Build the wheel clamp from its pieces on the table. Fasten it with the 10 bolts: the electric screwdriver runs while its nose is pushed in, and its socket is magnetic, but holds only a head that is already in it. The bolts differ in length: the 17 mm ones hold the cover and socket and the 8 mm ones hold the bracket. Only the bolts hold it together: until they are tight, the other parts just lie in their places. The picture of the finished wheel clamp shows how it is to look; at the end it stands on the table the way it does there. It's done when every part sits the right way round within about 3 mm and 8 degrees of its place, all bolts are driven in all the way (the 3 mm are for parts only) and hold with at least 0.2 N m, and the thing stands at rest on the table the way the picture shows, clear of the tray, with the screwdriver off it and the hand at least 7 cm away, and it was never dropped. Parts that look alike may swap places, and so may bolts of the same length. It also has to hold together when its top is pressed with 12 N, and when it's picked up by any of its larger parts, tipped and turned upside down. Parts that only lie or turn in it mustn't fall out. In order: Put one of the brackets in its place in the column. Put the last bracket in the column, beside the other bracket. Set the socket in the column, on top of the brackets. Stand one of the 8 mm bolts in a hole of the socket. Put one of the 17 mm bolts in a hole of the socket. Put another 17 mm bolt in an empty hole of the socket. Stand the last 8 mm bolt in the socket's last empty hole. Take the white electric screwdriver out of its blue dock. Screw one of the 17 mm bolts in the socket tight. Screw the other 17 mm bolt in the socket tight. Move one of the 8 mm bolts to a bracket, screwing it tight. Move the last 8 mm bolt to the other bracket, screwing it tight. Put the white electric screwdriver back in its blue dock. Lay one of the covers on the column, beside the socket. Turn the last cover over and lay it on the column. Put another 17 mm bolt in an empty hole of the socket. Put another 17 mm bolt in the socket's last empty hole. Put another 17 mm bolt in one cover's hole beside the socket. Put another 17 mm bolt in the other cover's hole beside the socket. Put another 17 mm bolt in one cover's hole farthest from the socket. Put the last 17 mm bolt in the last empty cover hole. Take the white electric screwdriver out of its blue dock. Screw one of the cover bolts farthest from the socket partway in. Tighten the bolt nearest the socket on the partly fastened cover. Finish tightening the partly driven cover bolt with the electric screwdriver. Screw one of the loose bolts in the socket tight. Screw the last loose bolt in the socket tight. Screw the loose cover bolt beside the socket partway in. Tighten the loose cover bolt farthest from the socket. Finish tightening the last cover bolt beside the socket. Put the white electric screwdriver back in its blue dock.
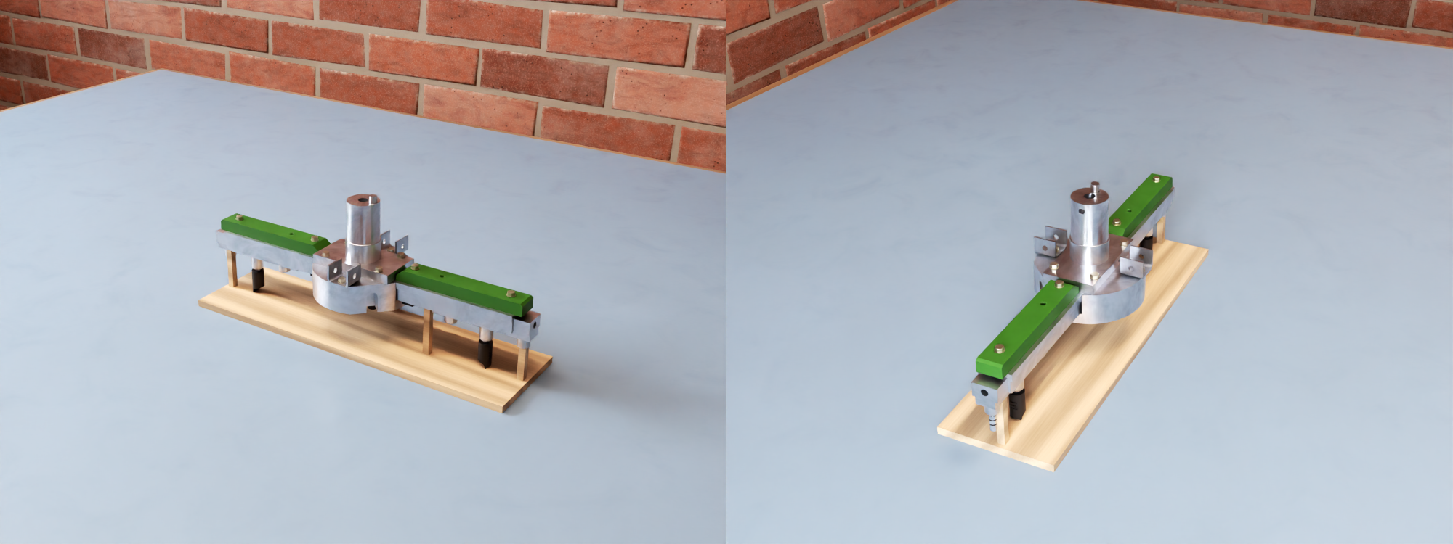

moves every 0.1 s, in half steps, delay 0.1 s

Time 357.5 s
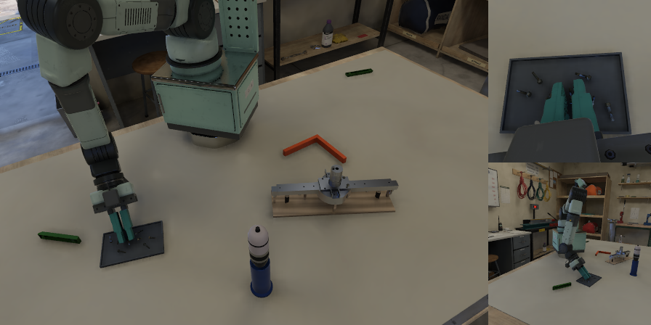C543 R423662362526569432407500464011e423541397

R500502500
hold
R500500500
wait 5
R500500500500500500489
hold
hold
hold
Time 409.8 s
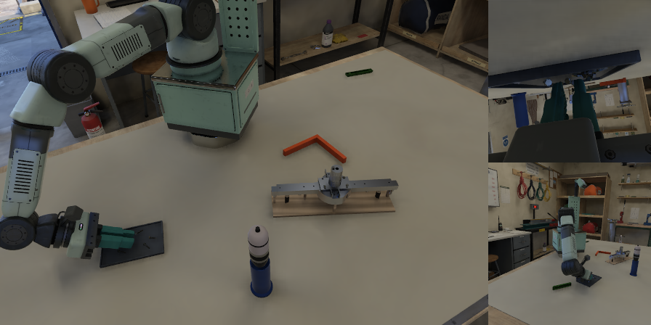C543 R427661362582554520476500597011e407572401

hold
R500502500
R500500500
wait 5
R500500500500500500488
hold
hold
hold
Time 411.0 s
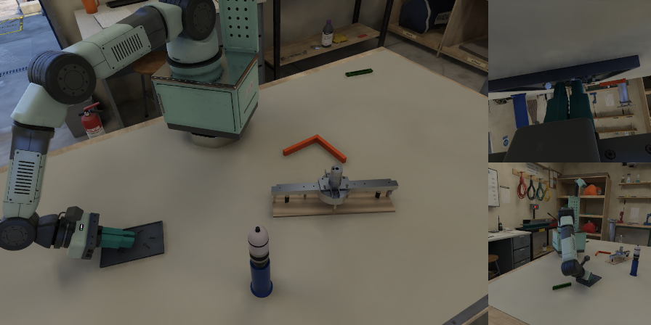C543 R427662362582554520476500597006e407573401

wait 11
R500496500
R500490500
R507484500499496502500
R516480498498488506500
R531476497496478509500
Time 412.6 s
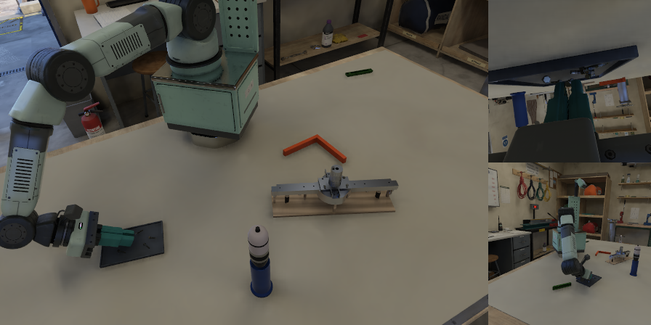C543 R427660363582554521475500597006e408571401

R549476499494470513500
R565478500492462519500
R579482500490452522500
R585488499486446522500
R590490498481444521500
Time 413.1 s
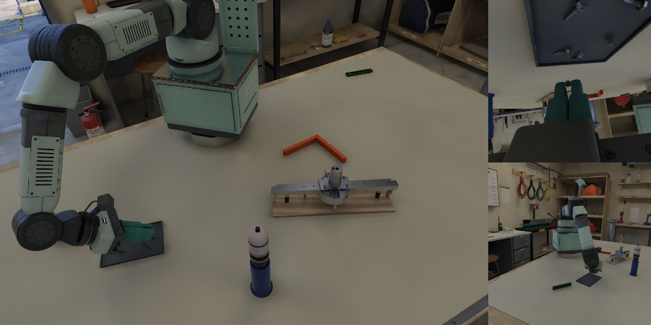C543 R442654362563567540446501584006e423556393

R594488500479442520500
R592488504478442519500
R588490509477444516500
R592488514475444512500
R591486515474444509500
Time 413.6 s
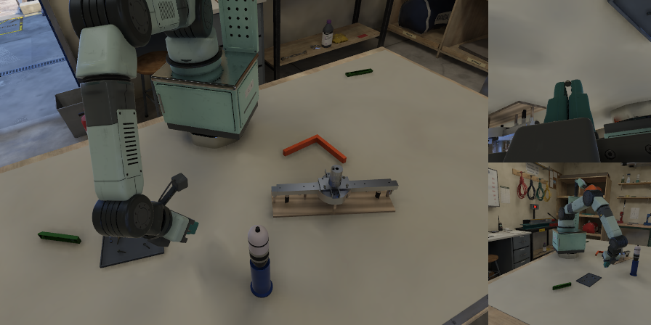C543 R467651363524584548410501544006e451540389

R593486516471442507500
R590486520471442504500
R588486523473444501500
R588486527473444497500
R589488533473442494500
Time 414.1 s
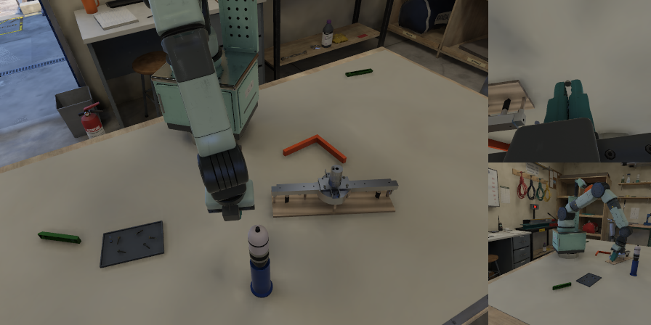C543 R492647369498595530400501490006e474526396

R588490535472444491500
R586492534475444488500
R583490534477444484500
R581490540478444483500
R578488542479444481500
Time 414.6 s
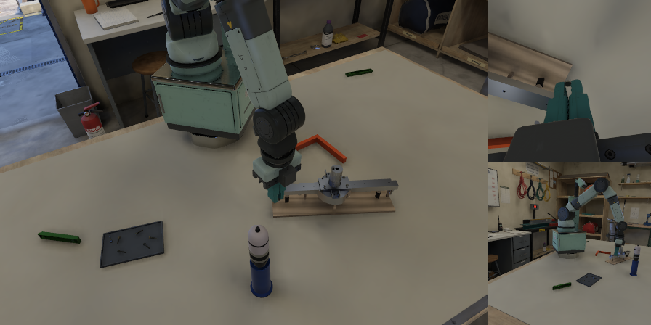C543 R516644378499600503420501440006e489515407

R578486542481444478500
R571490541486448478500
R564498538487452479500
R553504533491460482500
R537510525494472487500
